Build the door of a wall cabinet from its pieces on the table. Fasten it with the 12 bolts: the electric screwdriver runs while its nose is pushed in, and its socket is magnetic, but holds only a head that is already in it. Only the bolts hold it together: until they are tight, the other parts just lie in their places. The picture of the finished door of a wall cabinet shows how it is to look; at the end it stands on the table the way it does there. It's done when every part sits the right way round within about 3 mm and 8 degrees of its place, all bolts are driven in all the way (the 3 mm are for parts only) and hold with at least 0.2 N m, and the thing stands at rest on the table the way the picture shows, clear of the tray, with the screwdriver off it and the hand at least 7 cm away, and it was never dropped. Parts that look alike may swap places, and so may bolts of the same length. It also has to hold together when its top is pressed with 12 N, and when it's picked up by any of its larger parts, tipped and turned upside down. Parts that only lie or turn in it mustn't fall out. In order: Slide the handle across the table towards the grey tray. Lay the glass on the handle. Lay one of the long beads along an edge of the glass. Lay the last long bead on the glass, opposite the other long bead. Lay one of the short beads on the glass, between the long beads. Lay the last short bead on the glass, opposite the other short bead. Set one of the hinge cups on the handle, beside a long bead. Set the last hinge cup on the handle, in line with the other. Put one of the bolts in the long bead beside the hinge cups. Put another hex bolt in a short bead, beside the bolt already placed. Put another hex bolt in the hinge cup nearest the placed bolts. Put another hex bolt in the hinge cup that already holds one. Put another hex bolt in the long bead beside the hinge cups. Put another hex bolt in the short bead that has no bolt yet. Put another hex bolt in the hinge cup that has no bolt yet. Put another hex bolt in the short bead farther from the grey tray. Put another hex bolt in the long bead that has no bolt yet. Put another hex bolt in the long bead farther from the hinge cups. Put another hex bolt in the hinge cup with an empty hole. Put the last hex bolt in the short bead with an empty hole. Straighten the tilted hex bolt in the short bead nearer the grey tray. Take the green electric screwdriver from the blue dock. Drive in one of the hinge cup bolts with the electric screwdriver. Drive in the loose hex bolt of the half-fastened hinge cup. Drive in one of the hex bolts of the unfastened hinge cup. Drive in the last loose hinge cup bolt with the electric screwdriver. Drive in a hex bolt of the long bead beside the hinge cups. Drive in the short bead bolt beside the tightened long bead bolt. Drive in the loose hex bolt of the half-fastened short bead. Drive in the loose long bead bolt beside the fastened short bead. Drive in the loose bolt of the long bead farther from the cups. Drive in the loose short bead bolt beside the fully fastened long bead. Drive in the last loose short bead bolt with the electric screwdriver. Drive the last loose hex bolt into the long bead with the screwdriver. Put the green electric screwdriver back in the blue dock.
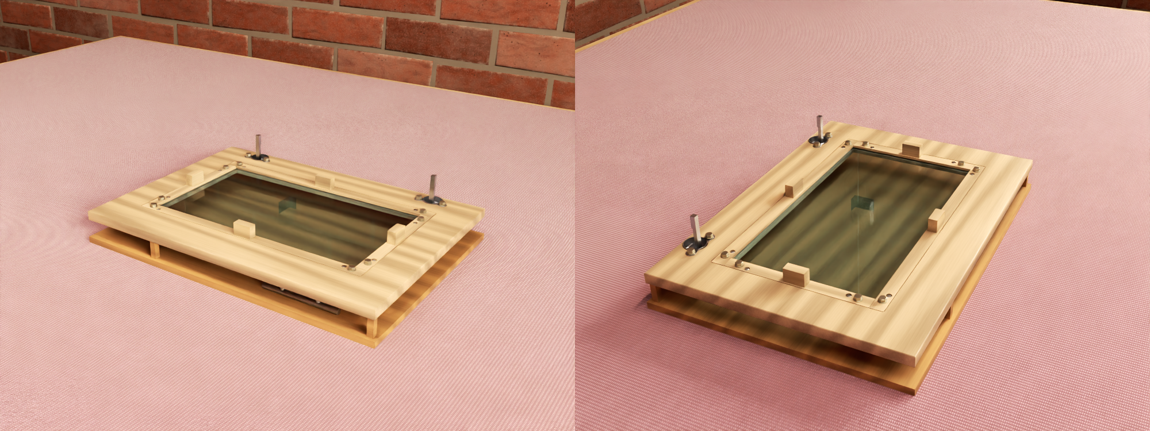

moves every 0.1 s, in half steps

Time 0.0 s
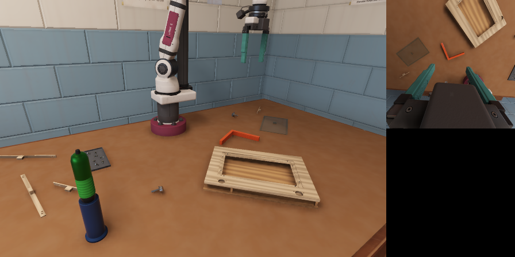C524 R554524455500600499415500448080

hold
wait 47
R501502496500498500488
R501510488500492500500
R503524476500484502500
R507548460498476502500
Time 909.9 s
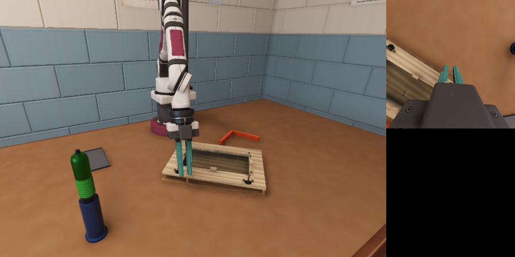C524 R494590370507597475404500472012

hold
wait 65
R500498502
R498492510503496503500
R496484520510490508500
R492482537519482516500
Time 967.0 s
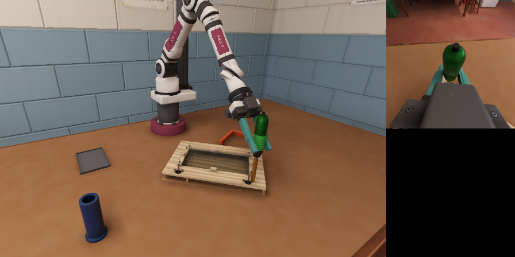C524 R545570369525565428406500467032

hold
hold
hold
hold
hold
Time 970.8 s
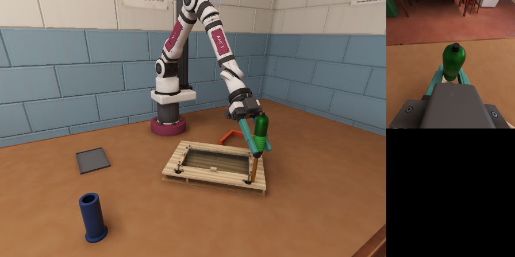C524 R545570369525565428406500467032

hold
R500504498
hold
hold
hold
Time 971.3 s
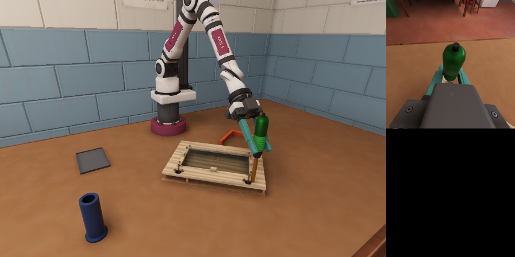C524 R545570369525565428406500467032

hold
R500506498
hold
hold
hold
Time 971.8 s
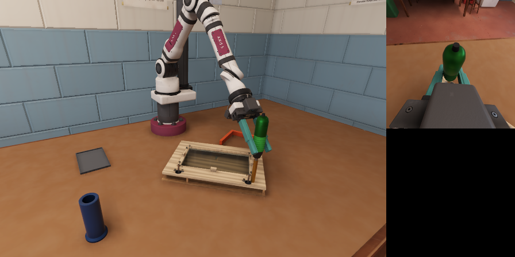C524 R545570369525565428406500467032

hold
hold
hold
hold
hold
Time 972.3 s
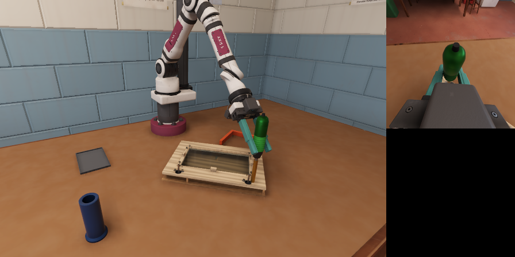C524 R545570369525565428406500467032

hold
hold
hold
hold
hold
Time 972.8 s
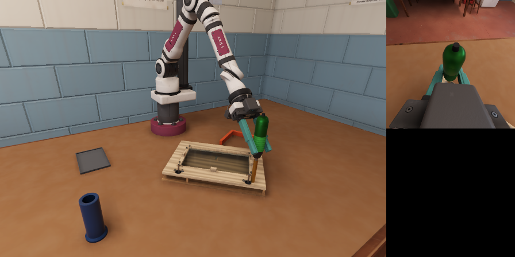C524 R545570369525565428406500467032

hold
hold
hold
hold
hold
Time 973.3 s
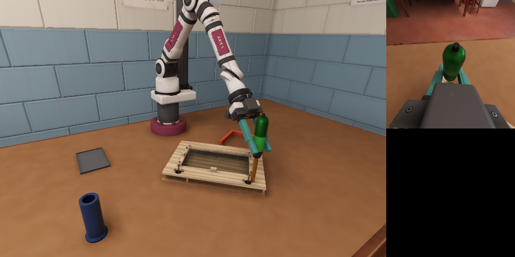C524 R545570369525565428406500467032

hold
hold
hold
hold
hold
hold
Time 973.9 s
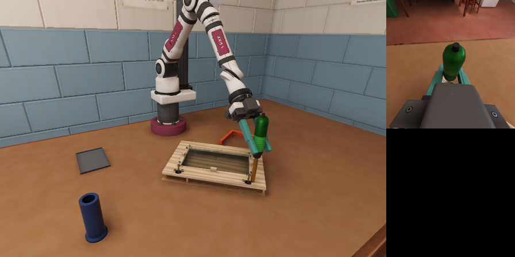C524 R545570369525565428406500467032

hold
hold
hold
hold
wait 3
R500502498
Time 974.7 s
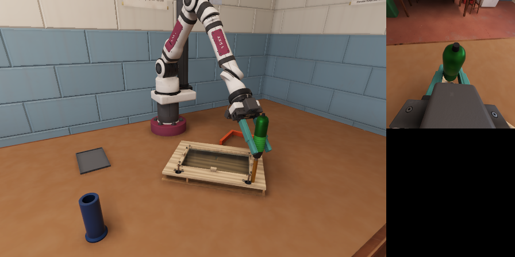C524 R545570369525565428406500467032

R502500500498500502500
R504502501495500503500
R506504501497500505500
R508502500497500505500
R512504503496500507500
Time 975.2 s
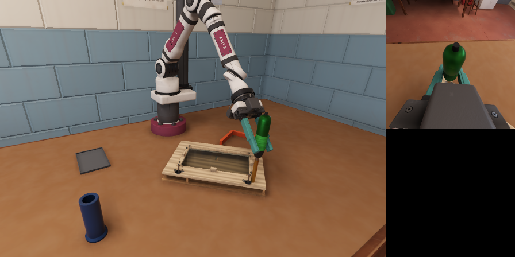C524 R546570369523564427406496467032

R514504503496500507500
R514504503494500507500
R514502503496498507500
R514502501496498509500
R514504501496500509500
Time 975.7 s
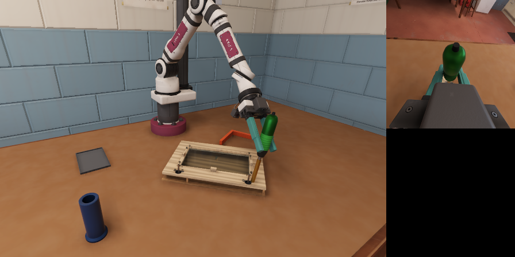C524 R549570370515564425407484467032

R514506503494500507500
R514506503494498507500
R514504503496498509500
R514506503496498509500
R512506503496498507500
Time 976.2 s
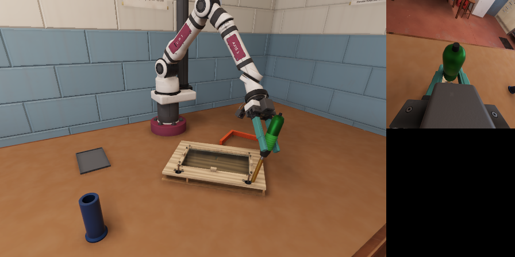C524 R551571371509562422409474468032

R512506503496498507500
R512506503496500507500
R512506503496500507500
R510508502496498507500
R508506502499498506500
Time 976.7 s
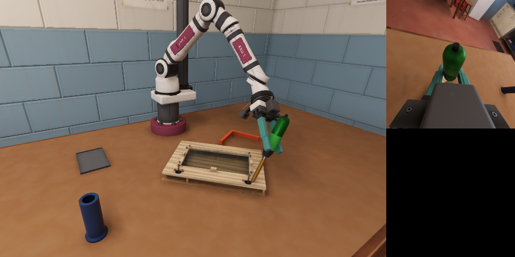C524 R554572372503560420412463469032

R506506501499498504500
R504506499500500502500
hold
R500504498498500500500
R500502498
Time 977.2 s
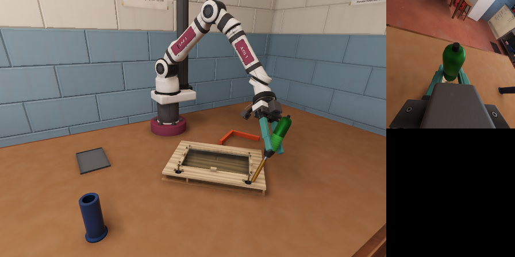C524 R555572372501559419413460470032

R500500498
R500500498
R500500500
R500498500
R502498498500500498500
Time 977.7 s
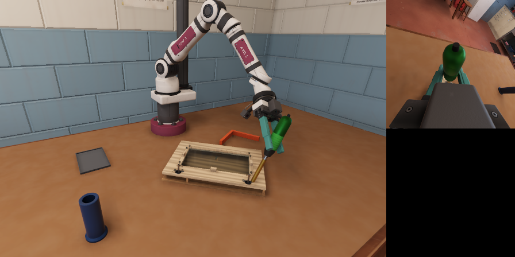C524 R555571373502559419413461469032

R502496498
R502494500
R502492500
R502492500
hold
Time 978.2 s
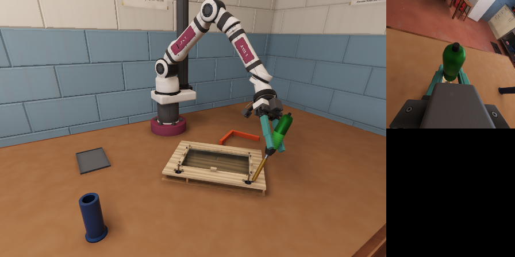C524 R556570372502559419413461469032

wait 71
R500498500
R498486500498504500500
R494472499497510497500
R484466497495522495500
R475468492495532495500
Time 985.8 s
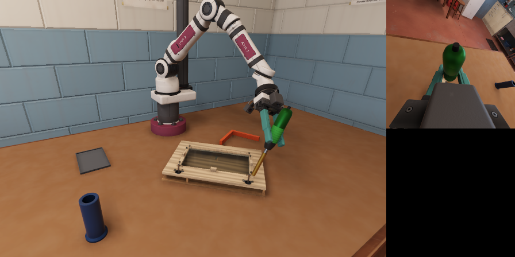C524 R553565372494557418409463480032

R469472491493542494500
R465478490493548492500
R465486490496550489500
R465490490499550487500
R467494491501548488500
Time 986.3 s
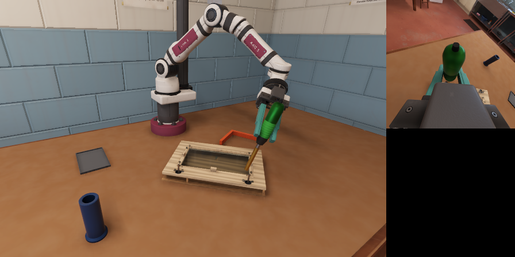C524 R544561369465557426407471522032

R469496491501546486500
R469498491501546484500
R470500489504546482500
R472504490504546482500
R474508490506544481500
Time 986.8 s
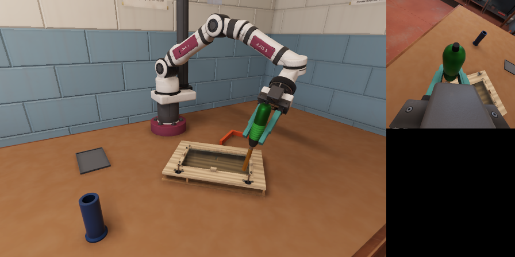C524 R536561367447566448421484560032

R475510492506540481500
R477512493506536483500
R481516494505528487500
R489516495504520491500
R495514497
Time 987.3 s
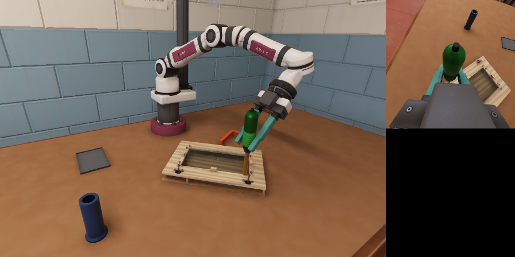C524 R531565366444576466438489578032

R496512499500504498500
R498508500
hold
hold
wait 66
R497502497503500495500
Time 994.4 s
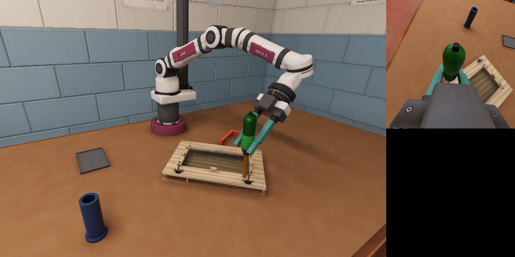C524 R530567366444576467439490578032

R488510491509500486500
R480514487513502478500
R476518487515502477500
R482516490513502480500
R490510498
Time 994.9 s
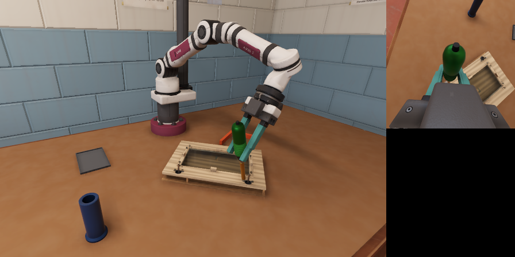C524 R526571363458587476438492578032

R498504502
hold
hold
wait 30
R502498500
R502500500
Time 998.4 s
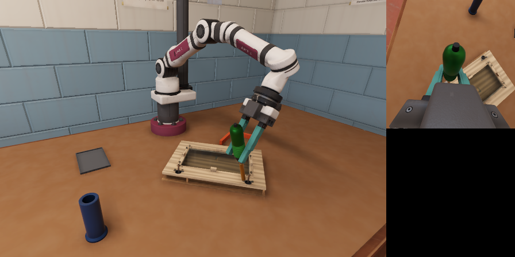C524 R526572363459588476438492578032

R502502502
R502502502
R502502502
hold
R502502502
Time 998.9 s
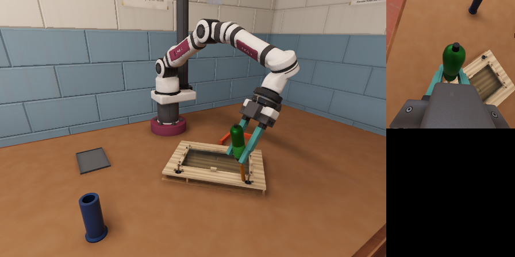C524 R526572363459588476438492578032

R502504502
hold
R502504502
hold
R502504502
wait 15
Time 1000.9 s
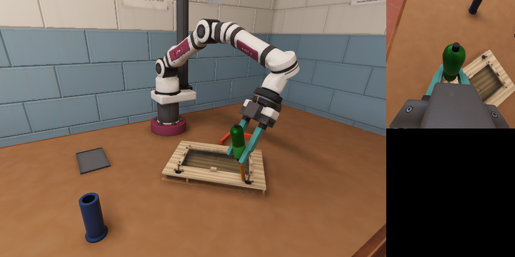C524 R526572364458588476438492578032

hold
hold
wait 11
R500502500
R500498500502500498500
R500496498
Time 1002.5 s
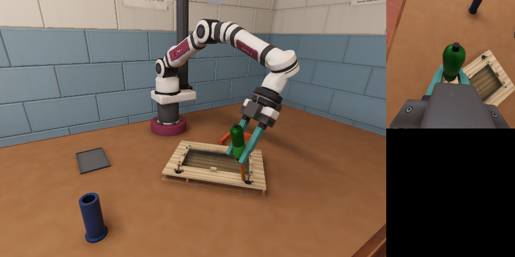C524 R526572363459588477438492578032

R500496498500500498500
hold
hold
hold
R500500500
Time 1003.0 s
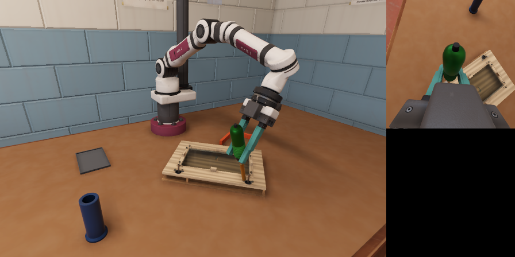C524 R526572363459588477438492578032

hold
R500502500
R502502500
R502502502
R502504502
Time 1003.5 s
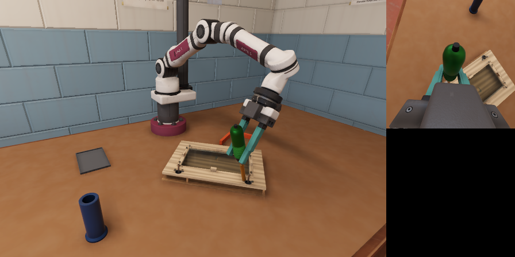C524 R526572363459588476438492578032

R502506502
R502506500
R502506500
hold
hold
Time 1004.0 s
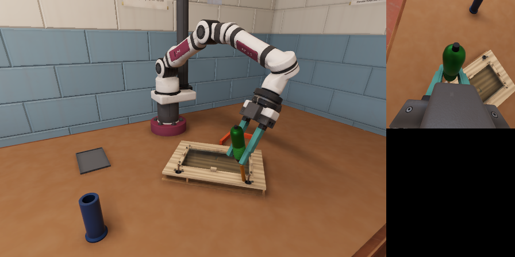C524 R526573363459588476438492578032

hold
hold
hold
hold
hold
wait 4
